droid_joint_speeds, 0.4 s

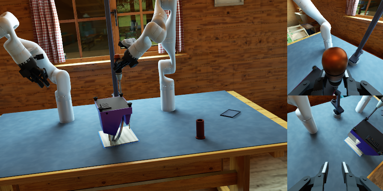R joints -48 37 -63 77 8 100 135, 420 -342 331, -34 35 -88, 54 84 12, 33. L joints 4 24 -16 95 -42 91 -54, 302 33 354, -59 -58 -56, -70 71 -1, 35. Camera 1786 22 599, -96 8 -27, 11 99 -8

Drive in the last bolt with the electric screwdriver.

[0.00, 0.00, 0.00, 0.00, 0.00, 0.00, 0.00, 0.61, -0.01, 0.00, 0.00, 0.01, 0.00, 0.00, 0.01, 0.98]
